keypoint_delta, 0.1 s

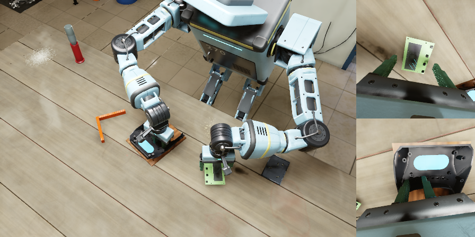R -81 1033 645, -2 100 5, -82 -4 57, 32. L 135 1012 524, 0 100 0, -100 0 0, 94. Base. Camera 1062, -1 80 60, 100 1 0

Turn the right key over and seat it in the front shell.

R500500500496500503503500498 L500500500 B500500500
